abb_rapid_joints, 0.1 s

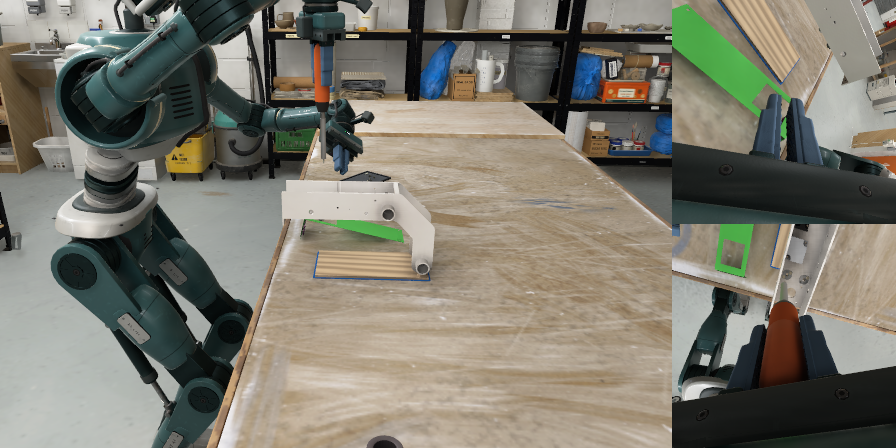R joints 124 28 -93 92 -60 101 38, 420 -95 390, 1 0 -100, 47 -88 0, 29. L joints 32 45 -33 99 -72 69 -22, 452 122 144, 2 -89 -45, -75 -32 58, 7. Torso joints 355. Base. Camera 487 -1218 560, -3 92 -39, 100 4 0
T_ROB_R: MoveAbsJ [123.8,27.8,-92.8,91.7,-59.7,101.5,38.2], vmax, fine, tool0;
T_ROB_R: g_MoveTo 29.0;
T_ROB_L: MoveAbsJ [31.6,45.1,-32.5,99.4,-71.6,69.0,-22.3], vmax, fine, tool0;
T_ROB_L: g_MoveTo 7.2;
Set_torso [354.9];
Set_base [0.0,0.0,0.0];

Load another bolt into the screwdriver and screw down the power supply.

T_ROB_R: MoveAbsJ [125.3,32.4,-96.0,96.1,-59.3,99.6,53.0], vmax, fine, tool0;
T_ROB_R: g_MoveTo 0.3;
T_ROB_L: MoveAbsJ [34.4,48.6,-34.7,97.7,-72.0,70.9,-6.4], vmax, fine, tool0;
T_ROB_L: g_MoveTo 8.6;
Set_torso [356.0];
